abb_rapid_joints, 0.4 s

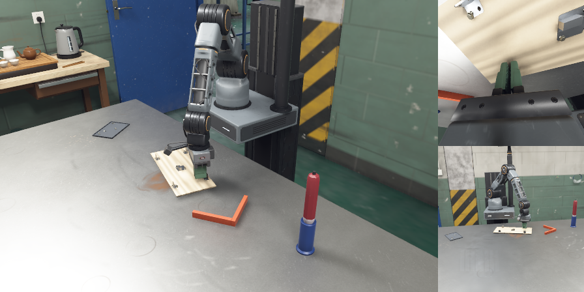R joints -39 42 109 1 29 -121, 395 270 791, 0 0 -100, -35 -94 0, 5. Torso joints 480. Base. Camera 964 1217 1477, -50 -73 -47, -82 57 -2
MoveAbsJ [-38.7,41.5,109.1,0.7,29.1,-121.3], vmax, fine, tool0;
g_MoveTo 4.8;
Set_torso [480.2];
Set_base [0.0,0.0,0.0];

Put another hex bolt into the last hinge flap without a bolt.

MoveAbsJ [-39.0,41.7,108.8,0.4,29.2,-120.8], vmax, fine, tool0;
g_MoveTo 5.3;
